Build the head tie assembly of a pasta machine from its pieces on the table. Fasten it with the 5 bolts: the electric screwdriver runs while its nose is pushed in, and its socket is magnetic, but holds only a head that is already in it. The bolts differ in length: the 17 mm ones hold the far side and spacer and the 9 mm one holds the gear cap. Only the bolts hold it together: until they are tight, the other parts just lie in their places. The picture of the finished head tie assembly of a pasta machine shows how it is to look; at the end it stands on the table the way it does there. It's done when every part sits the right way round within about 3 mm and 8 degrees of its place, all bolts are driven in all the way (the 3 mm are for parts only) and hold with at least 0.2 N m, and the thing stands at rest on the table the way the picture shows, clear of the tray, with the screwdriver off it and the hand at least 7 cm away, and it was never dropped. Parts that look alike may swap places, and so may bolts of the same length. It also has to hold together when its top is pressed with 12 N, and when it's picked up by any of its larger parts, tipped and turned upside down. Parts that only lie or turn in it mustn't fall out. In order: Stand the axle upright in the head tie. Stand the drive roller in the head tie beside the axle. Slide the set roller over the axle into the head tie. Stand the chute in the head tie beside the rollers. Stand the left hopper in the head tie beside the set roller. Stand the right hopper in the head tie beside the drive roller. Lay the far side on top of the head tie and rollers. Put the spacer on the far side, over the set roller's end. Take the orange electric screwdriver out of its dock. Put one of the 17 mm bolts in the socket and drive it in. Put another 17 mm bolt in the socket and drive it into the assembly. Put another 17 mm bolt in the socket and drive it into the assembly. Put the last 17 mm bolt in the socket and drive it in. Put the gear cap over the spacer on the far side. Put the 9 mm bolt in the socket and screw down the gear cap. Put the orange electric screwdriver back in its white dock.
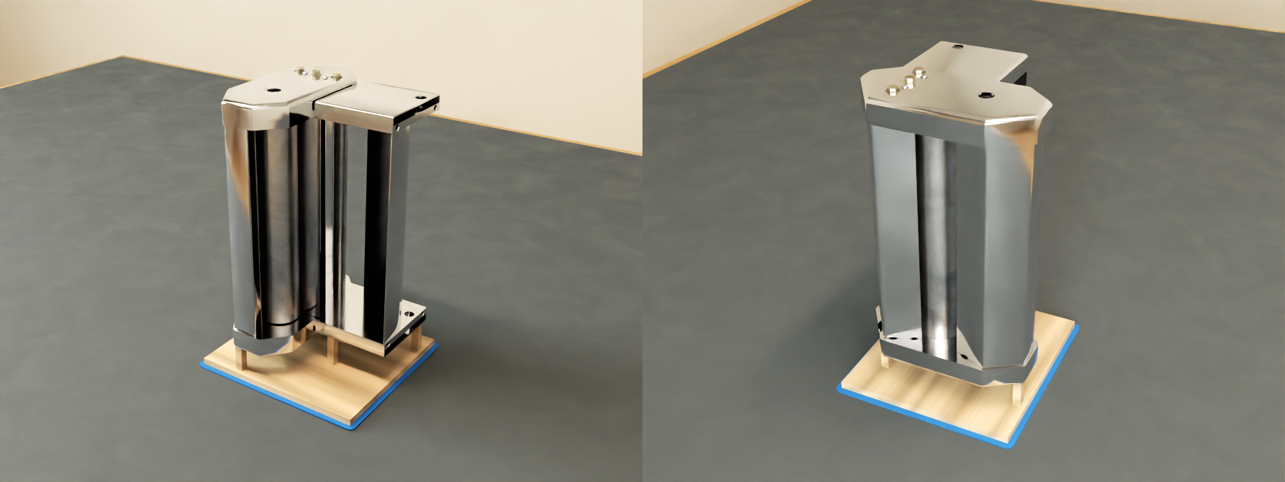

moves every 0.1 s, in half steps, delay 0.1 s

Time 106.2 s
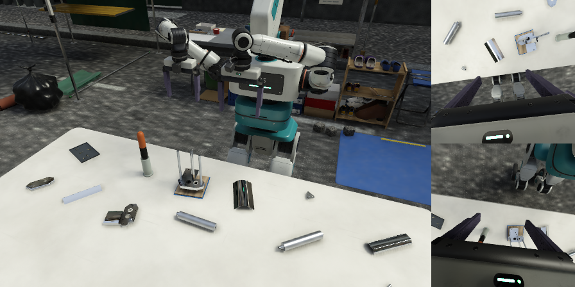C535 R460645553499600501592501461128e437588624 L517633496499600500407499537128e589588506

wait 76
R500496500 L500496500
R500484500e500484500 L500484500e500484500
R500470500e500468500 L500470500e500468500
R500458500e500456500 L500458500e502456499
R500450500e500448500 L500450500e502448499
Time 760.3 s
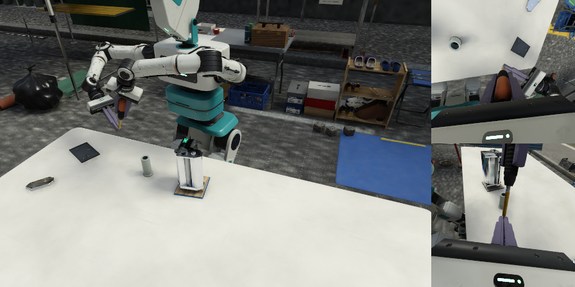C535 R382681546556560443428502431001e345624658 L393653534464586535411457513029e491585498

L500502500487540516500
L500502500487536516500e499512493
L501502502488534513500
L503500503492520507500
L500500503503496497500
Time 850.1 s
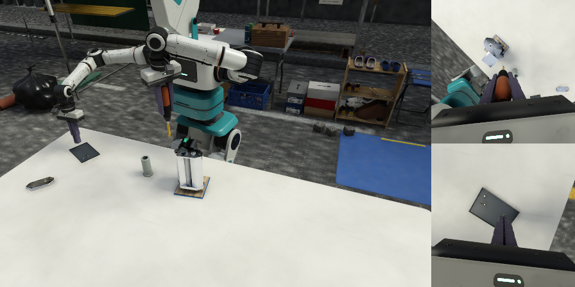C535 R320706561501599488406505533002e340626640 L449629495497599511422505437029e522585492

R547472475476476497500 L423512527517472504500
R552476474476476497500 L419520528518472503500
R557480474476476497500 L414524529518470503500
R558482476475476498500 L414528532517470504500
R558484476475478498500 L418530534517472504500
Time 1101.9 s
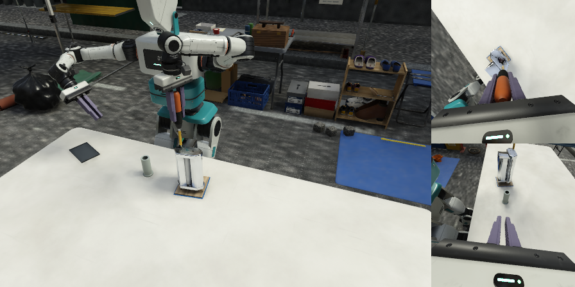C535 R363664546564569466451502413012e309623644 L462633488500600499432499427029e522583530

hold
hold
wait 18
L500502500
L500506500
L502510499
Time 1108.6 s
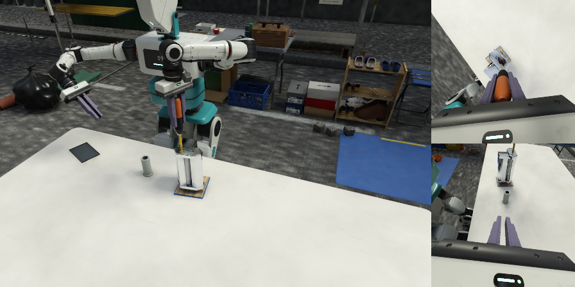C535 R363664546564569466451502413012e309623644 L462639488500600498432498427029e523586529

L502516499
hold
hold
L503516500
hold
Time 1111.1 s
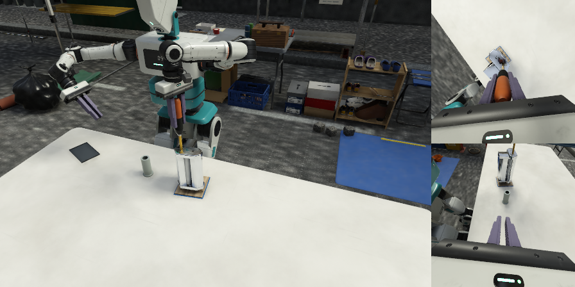C535 R363664546564569466451502413012e309623644 L462639488500600498432498427029e523586529

Le492624454
L501512502
L504502499503498503500e500574476
L506492498
L503482500e502486506
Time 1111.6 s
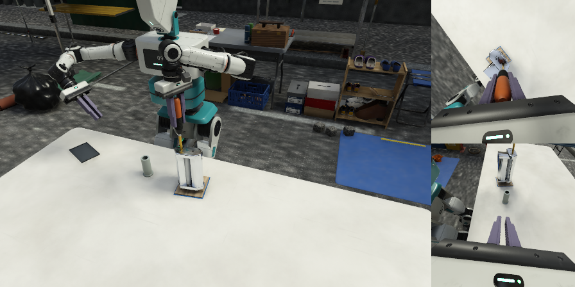C535 R363664546564569466451502413012e309623644 L462638488500600498432498427029e522599524

L503476500500500500500
L501468502e497474505
L498478501
L500490500
hold
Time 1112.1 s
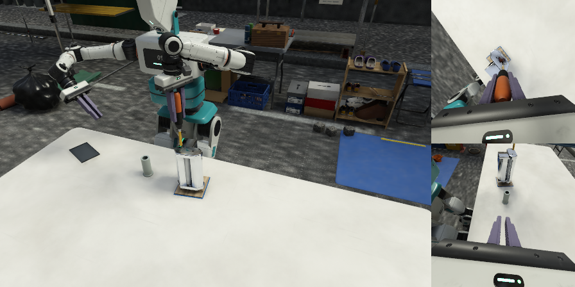C535 R363664546564569466451502413012e309623644 L462633488500600498432498427029e521595525

hold
hold
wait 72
L494484502500504500500e494484505
L487462506500510500500e484466509
L468460515500518500500e475458508
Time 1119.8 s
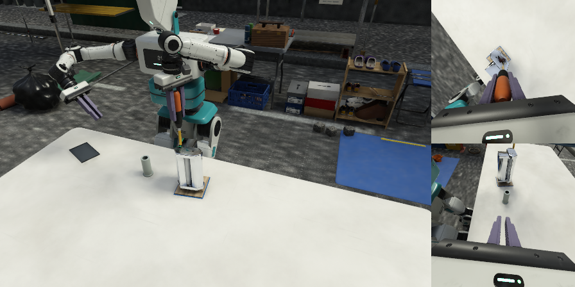C535 R363664546564569466451502413012e309623644 L462631489499600499430499429029e521594525

L446480526500528500500e467458508
L429502535500532500500e461466507
L423518540500530500500
L421530540500528500500
L422538536500528500500e451506489
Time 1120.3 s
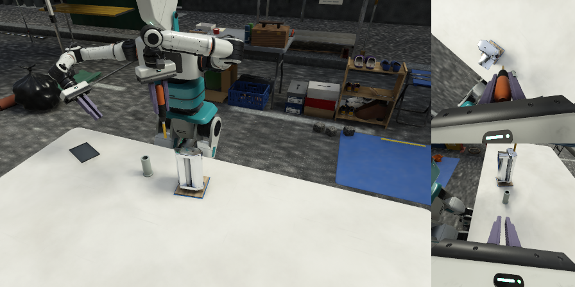C535 R363664546564569466451502413012e309623644 L444630497500600499414499449029e511585527

L425546533501526502500
L431554530501524502500
L438562530500524500500
L445564529500524500500
L456566525501522502500
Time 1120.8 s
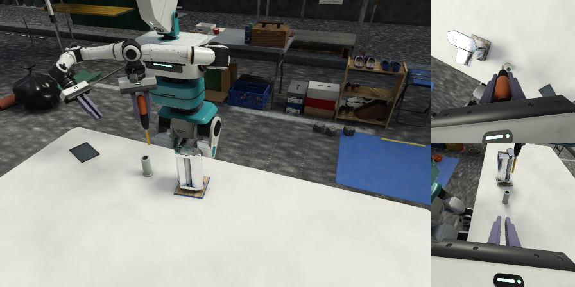C535 R363664546564569466451502413012e309623644 L425646505500600499404500472029e498589523

L465566520501520502500e478524493
L478558514500516500500
L492544507500510500500
L500526503
hold
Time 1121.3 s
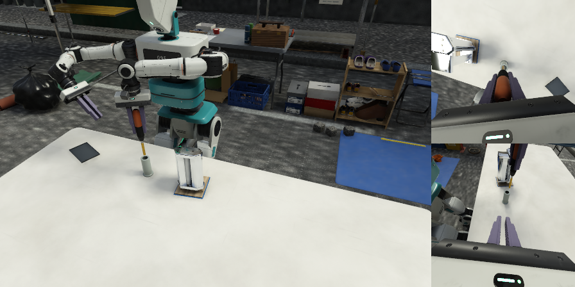C535 R363664546564569466451502413012e309623644 L418662509500600500401500487029e492596521

hold
hold
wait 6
L498502504
L495508510
L493512514
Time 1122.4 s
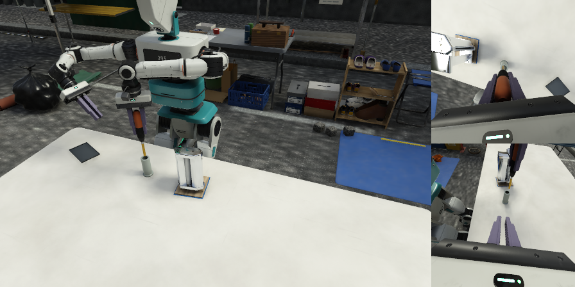C535 R363664546564569466451502413012e309623644 L418662510499600500401499486029e492597521

L493512517
L495522512
L498538507
L500548503
L500550500
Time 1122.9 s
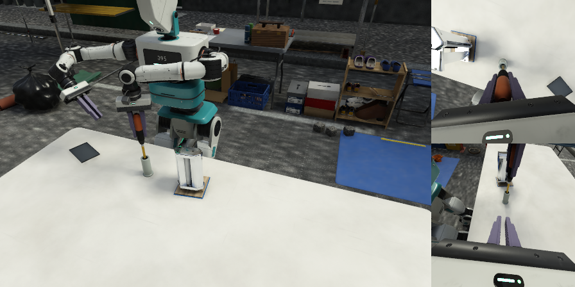C535 R363664546564569466451502413012e309623644 L416669513499600500401499486029e491599520

L500550500
L502550499
L502542499
L499534498
L499524498
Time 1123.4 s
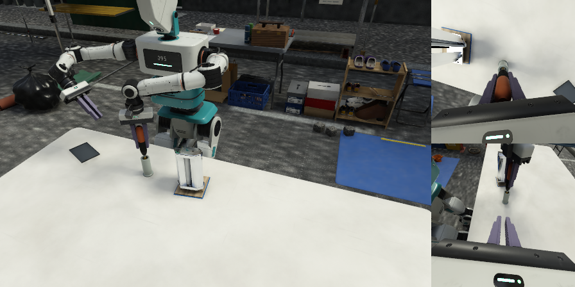C535 R363664546564569466451502413012e309623644 L416683513499600500401499486029e491606519

L497514500
L498506501
hold
hold
hold
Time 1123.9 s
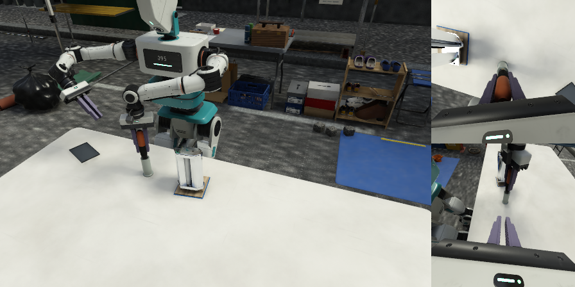C535 R363664546564569466451502413012e309623644 L416687513499600500401499486029e490609519

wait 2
L500502500
L500506500
L500506500
L500506500
L499506498
L497506500
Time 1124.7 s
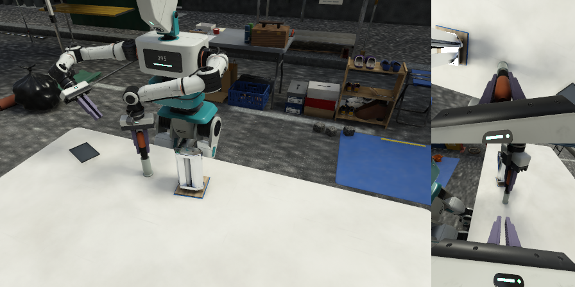C535 R363664546564569466451502413012e309623644 L416689513500600500401500486029e490609519

hold
L500498500500500500500
L497498500
hold
hold
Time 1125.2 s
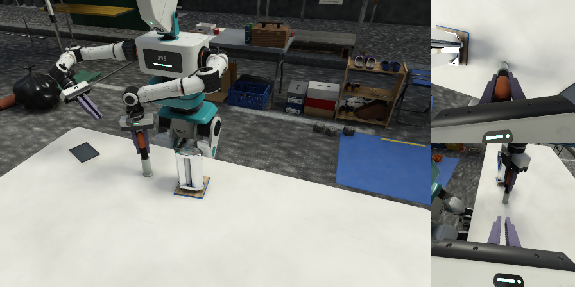C535 R363664546564569466451502413012e309623644 L416689512501600500401501486029e490610519

L497498500500500503500
hold
hold
L497500500500500503531
hold
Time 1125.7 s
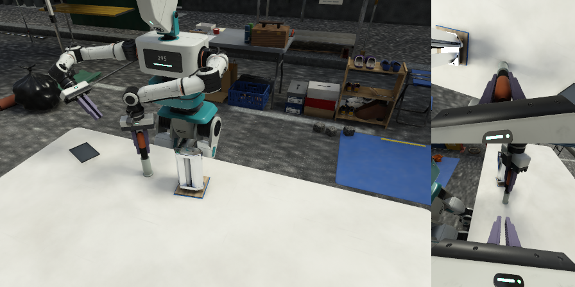C535 R363664546564569466451502413012e309623644 L416689512500600500401500486029e490610519

hold
hold
hold
hold
hold
hold
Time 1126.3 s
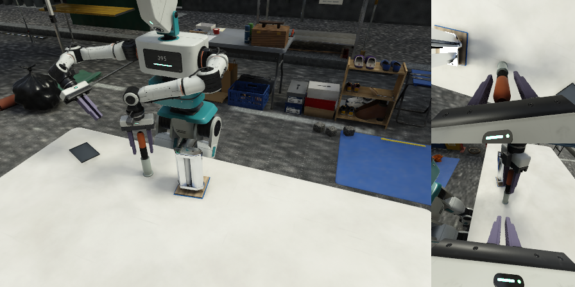C535 R363664546564569466451502413012e309623644 L416689512499600500401499486060e490610519

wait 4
L498492501499500498500
L496482501500500497500
L497470500
L499460498
L499442498
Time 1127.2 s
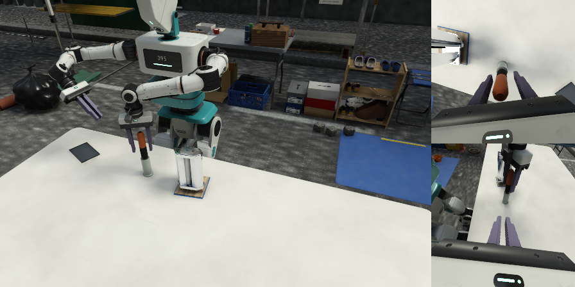C535 R363664546564569466451502413012e309623644 L415685513500600500401500486060e489608519

L499426498
L499420498
L501422502
L501424502
L500424497
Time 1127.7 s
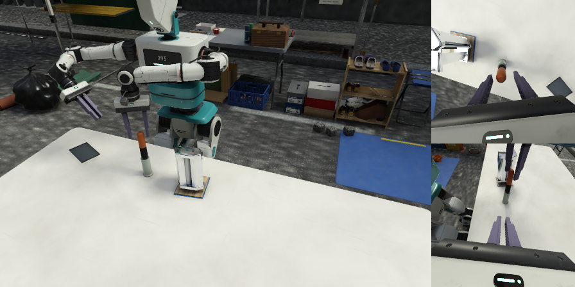C535 R363664546564569466451502413012e309623644 L415666512500600500401500486060e490599521

L502446499
hold
L500498500
hold
hold
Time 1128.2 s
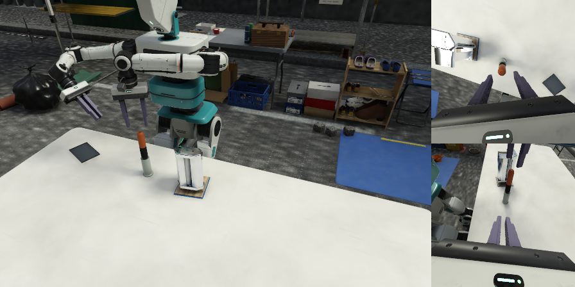C535 R363664546564569466451502413012e309623644 L416654512500600500401500486060e489594522

hold
hold
hold
hold
hold
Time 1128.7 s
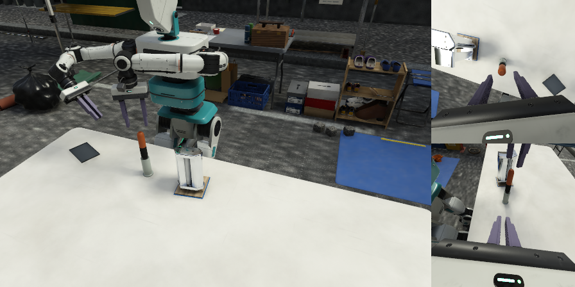C535 R363664546564569466451502413012e309623644 L415654512500600500401500486060e489594522

hold
hold
hold
hold
hold
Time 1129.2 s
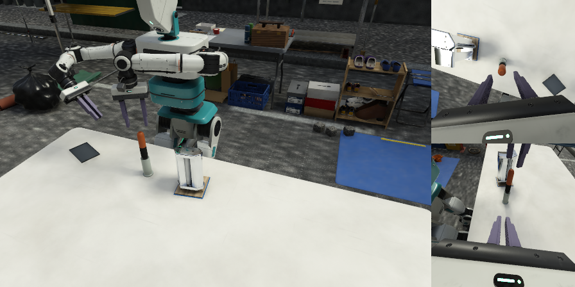C535 R363664546564569466451502413012e309623644 L415654512500600500401500486060e489594522

done
